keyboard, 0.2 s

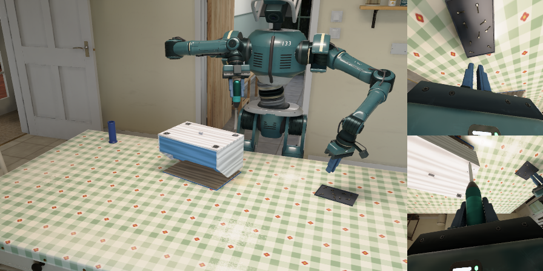R 138 397 1489, 3 90 -44, 100 0 6, 34. L 504 655 1313, -21 96 20, -86 -9 -50, 9. Base. Camera 757, 0 36 93, 100 0 0

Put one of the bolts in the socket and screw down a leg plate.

R> x33 L> d18 f13 s10 k2 q16 l7
